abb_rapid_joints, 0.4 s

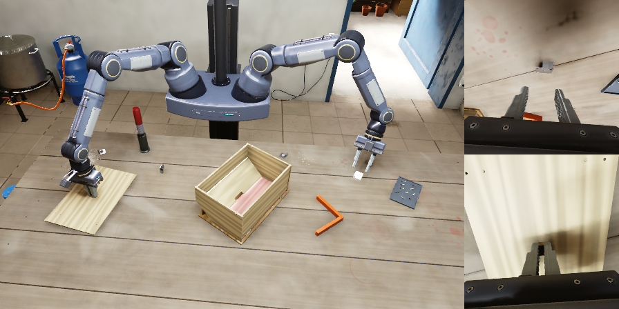R joints 22 66 -13 60 -7 46 -11, 552 -440 27, 0 1 -100, -20 -98 -1, 7. L joints 63 50 -13 76 46 50 -130, 330 621 61, 45 -22 -86, 44 90 0, 42. Torso joints 590. Base. Camera 1379 173 1033, -74 -6 -67, -9 100 1
T_ROB_R: MoveAbsJ [22.5,65.9,-13.2,60.4,-7.3,45.7,-10.7], vmax, fine, tool0;
T_ROB_R: g_MoveTo 7.4;
T_ROB_L: MoveAbsJ [63.3,49.9,-12.9,75.6,45.8,50.1,-130.5], vmax, fine, tool0;
T_ROB_L: g_MoveTo 42.0;
Set_torso [589.7];
Set_base [0.0,0.0,0.0];

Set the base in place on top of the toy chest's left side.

T_ROB_R: MoveAbsJ [21.8,63.8,-13.2,62.1,-7.3,45.8,-10.6], vmax, fine, tool0;
T_ROB_R: g_MoveTo 0.0;
Set_base [0.0,0.1,0.0];
